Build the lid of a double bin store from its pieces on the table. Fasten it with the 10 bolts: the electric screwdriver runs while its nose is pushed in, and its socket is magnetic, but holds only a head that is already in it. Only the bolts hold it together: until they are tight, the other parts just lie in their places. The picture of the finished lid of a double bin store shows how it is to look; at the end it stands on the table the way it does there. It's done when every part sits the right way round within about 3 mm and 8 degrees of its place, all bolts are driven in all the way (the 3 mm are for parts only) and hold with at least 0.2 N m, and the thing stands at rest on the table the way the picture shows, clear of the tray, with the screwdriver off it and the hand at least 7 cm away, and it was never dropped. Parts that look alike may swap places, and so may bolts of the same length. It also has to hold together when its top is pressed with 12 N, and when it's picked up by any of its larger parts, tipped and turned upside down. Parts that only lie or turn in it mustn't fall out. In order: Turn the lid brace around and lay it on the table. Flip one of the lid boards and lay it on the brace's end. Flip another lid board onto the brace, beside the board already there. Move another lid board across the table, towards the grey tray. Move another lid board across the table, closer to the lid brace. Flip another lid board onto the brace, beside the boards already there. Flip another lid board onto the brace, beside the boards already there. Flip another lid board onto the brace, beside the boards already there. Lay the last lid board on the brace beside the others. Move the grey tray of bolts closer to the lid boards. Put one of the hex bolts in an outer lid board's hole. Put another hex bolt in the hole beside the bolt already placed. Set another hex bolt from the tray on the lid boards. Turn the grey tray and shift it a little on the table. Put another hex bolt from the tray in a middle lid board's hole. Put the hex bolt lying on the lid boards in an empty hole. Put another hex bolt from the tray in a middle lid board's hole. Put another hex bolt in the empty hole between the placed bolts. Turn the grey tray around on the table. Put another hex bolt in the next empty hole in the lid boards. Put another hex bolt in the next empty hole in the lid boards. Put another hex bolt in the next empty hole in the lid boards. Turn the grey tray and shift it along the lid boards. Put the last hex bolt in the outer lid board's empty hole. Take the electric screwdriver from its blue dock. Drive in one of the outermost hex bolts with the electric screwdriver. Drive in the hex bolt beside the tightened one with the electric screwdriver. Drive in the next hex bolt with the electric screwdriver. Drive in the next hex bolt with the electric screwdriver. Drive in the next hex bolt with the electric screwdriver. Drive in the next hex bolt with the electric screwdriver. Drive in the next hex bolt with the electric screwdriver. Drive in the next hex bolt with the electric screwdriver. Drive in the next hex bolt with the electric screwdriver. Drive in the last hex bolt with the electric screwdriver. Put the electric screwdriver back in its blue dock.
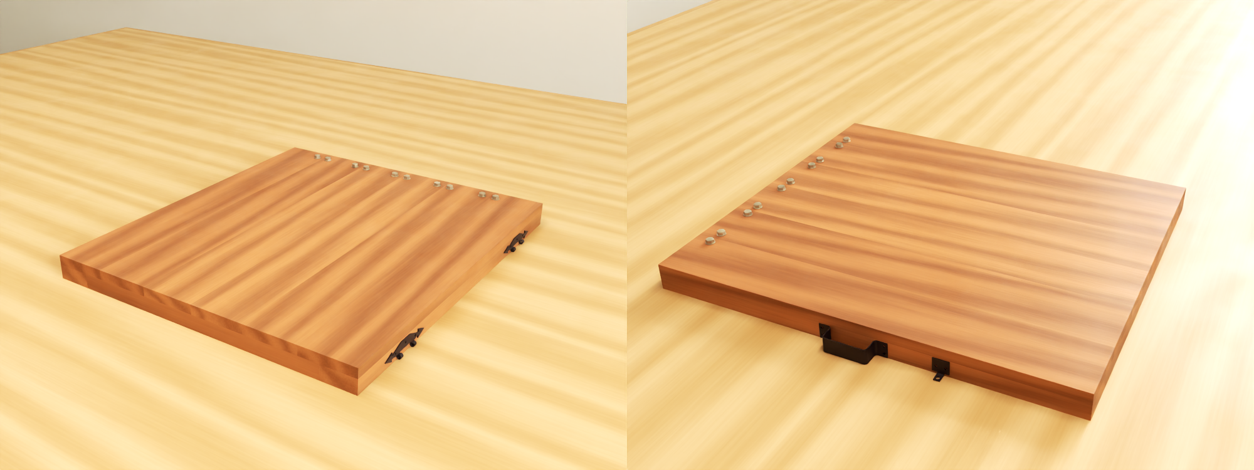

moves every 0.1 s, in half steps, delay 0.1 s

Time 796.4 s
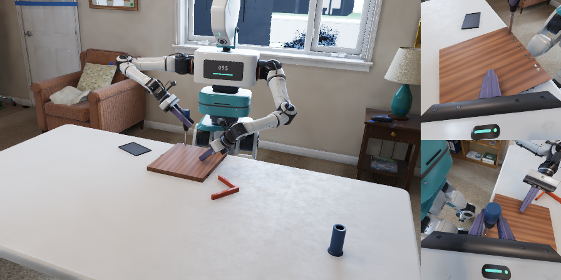C522 R483657692572567484479499402031e388598761 L496683649441569542558501581000e593631670

R501512502
hold
hold
hold
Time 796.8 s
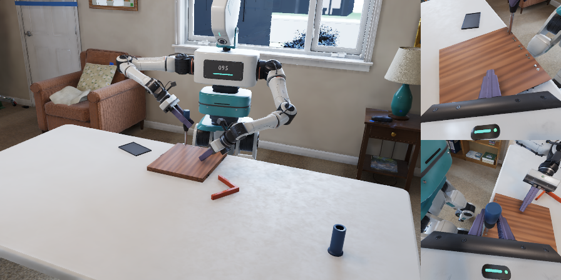C522 R483658692572567483479499402031e388598761 L496683649441569542558501581000e593631670

R500512500
hold
hold
R499512503
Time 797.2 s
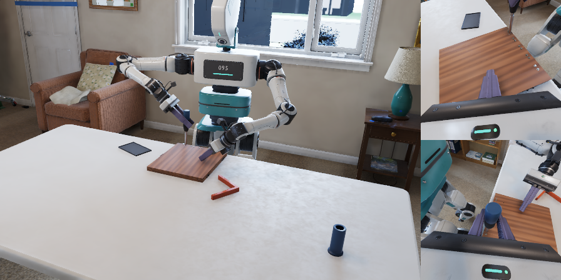C522 R483658692572567483479499402031e388598760 L496683650441569542558501581000e593631670

hold
R500512500
hold
hold
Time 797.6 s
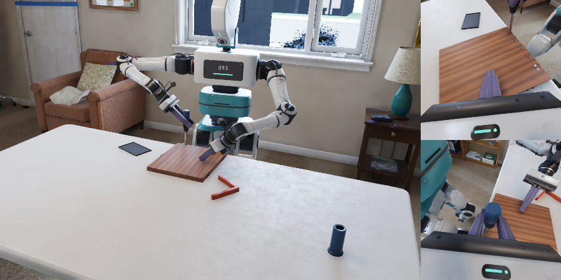C522 R483658692572567483479499402031e388598761 L496683650441569542558501581000e593631670

hold
hold
R498512501
hold
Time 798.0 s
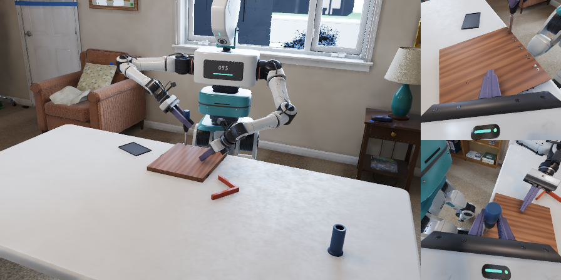C522 R483658692572567483479499402031e388598760 L496683650441569542558501581000e593631670

hold
R500514500
hold
hold
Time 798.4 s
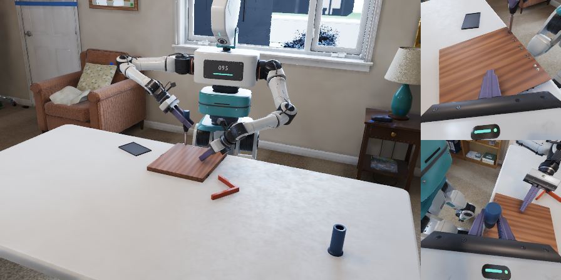C522 R483658692572567483479499402031e388598760 L496683650441569542558501581000e593631670

hold
R499514503
hold
hold
